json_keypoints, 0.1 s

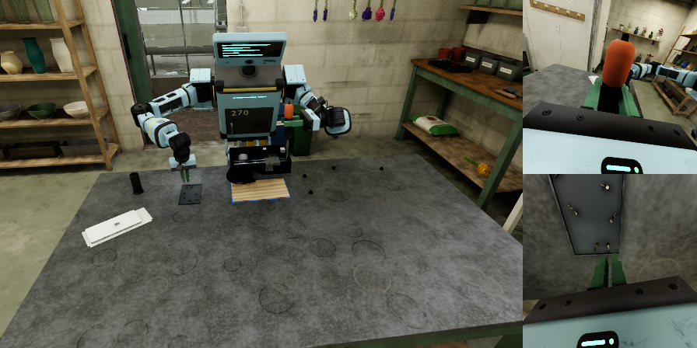R 480 -331 807, -13 -3 -99, 20 -98 0, 8. L 604 107 1123, 9 -100 -1, -100 -9 0, 29. Base. Camera 1697 -108 1593, -84 9 -54, 11 99 0
{"right": {"points": [495.8, -327.0, 925.5, 477.6, -317.1, 806.5, 483.1, -344.2, 806.6]}, "left": {"points": [593.1, 226.9, 1124.1, 579.2, 105.2, 1123.5, 628.3, 109.6, 1123.5]}, "base": [0.0, 0.0, 0.000]}

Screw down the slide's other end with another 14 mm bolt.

{"right": {"points": [496.3, -327.3, 924.0, 477.6, -316.5, 805.0, 483.1, -344.9, 805.1]}, "left": {"points": [592.8, 226.9, 1124.7, 593.5, 106.4, 1124.2, 613.6, 108.2, 1124.2]}, "base": [0.1, 0.2, 0.000]}
